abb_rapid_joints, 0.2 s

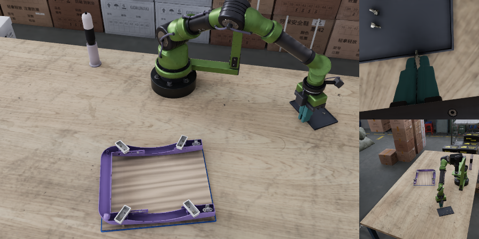R joints -50 49 39 89 -52 63 137, 117 471 25, -1 2 -100, 82 58 0, 6. Camera 1114 230 961, -69 -13 -71, -18 98 0
MoveAbsJ [-49.7,49.2,38.9,88.5,-52.3,63.2,136.9], vmax, fine, tool0;
g_MoveTo 5.5;

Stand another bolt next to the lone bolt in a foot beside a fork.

MoveAbsJ [-48.8,47.2,39.3,88.1,-51.6,66.5,133.9], vmax, fine, tool0;
g_MoveTo 6.2;
